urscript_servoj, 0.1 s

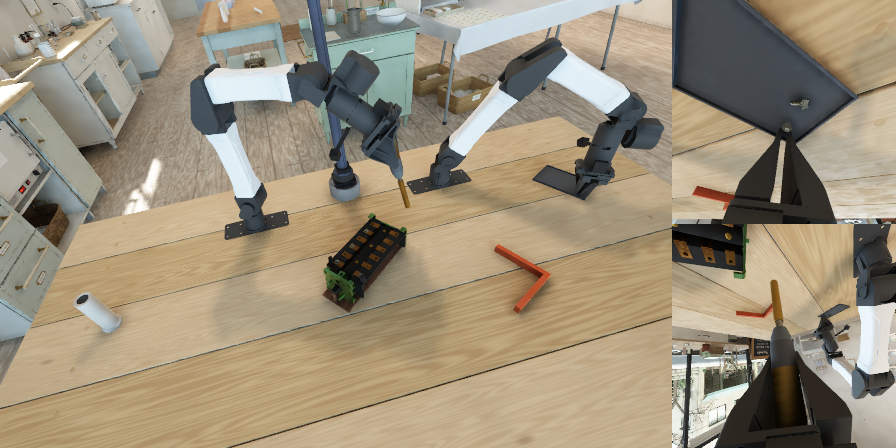R joints 66 -3 93 38 90 0, 233 79 249, 33 72 -61, -91 42 -1, 30. L joints -61 30 89 64 74 -99, 254 637 17, 21 -17 -96, 61 79 -1, 8. Camera 820 -148 682, -70 9 -70, 23 97 -11
servoj([1.1462, -0.0591, 1.6165, 0.6639, 1.5777, -0.0013]) # right
rq_move(155) # right
servoj([-1.0592, 0.5212, 1.5591, 1.1103, 1.2992, -1.7268]) # left
rq_move(227) # left

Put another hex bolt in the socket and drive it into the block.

rq_move(170) # right
servoj([-1.0592, 0.5200, 1.5613, 1.1185, 1.3009, -1.7255]) # left
rq_move(247) # left
